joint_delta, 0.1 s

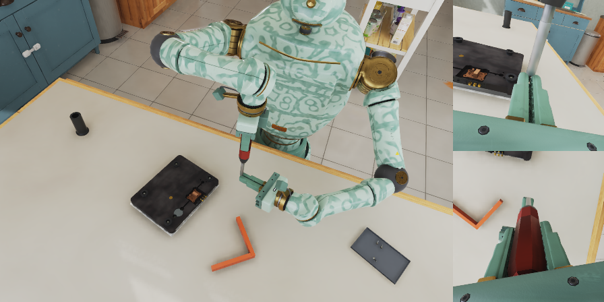R joints 123 18 -84 93 -115 124 114, 482 -40 1040, 0 0 -100, -98 -18 0, 30. L joints 63 31 -66 90 -58 60 -101, 484 -29 873, -21 -97 -11, -98 21 1, 3. Torso joints 211. Base. Camera 1017 98 1671, -59 -21 -78, -39 92 4

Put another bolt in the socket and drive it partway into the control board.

R501500501500501501500490 L499500500500500500499515
